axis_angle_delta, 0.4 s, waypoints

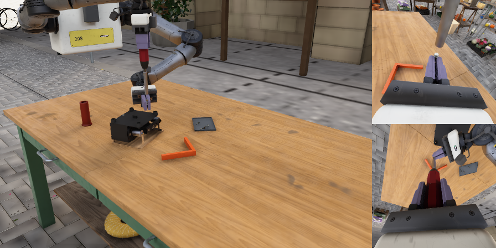R 591 1 1171, -1 1 -100, -79 62 1, 30. L 578 5 947, 91 -35 -22, -36 -93 -1, 3. Base. Camera 1633 -539 1363, -76 52 -39, 57 82 -2

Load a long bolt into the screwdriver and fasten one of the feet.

right position: 0.1 -0.1 -1.4; rotation: 0.23 0.58 -0.78 0.1; gripper: 0.0
left position: 0.0 0.0 0.0; gripper: 0.0
base: 0.0 0.0 0.0
